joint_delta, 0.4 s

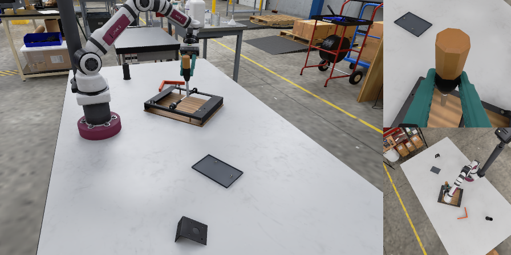R joints -19 45 75 -76 123 -78, 380 -8 213, -35 -70 -63, -88 47 -4, 30. Camera 53 -998 575, 29 81 -52, 94 -33 1

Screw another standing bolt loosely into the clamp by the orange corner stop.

R520560450428452432471
